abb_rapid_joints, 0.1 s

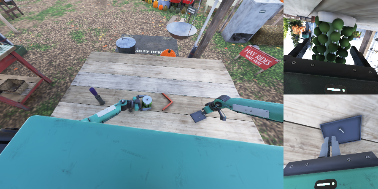R joints 76 66 -123 95 -103 44 -169, 465 -469 44, 0 2 -100, -43 90 1, 6. L joints 12 28 -50 87 -54 27 -104, 497 3 71, 34 -92 -18, 94 35 0, 110. Torso joints 775. Base. Camera 123 7 791, 52 7 -85, 12 -99 0
T_ROB_R: MoveAbsJ [75.8,65.8,-123.4,94.8,-102.9,44.3,-169.3], vmax, fine, tool0;
T_ROB_R: g_MoveTo 6.1;
T_ROB_L: MoveAbsJ [12.0,28.3,-50.2,87.0,-53.6,26.9,-104.3], vmax, fine, tool0;
T_ROB_L: g_MoveTo 109.7;
Set_torso [774.5];
Set_base [0.0,0.0,0.0];

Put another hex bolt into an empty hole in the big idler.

T_ROB_R: MoveAbsJ [78.1,68.3,-120.7,99.4,-98.2,47.2,-164.9], vmax, fine, tool0;
T_ROB_R: g_MoveTo 0.0;
T_ROB_L: g_MoveTo 110.0;
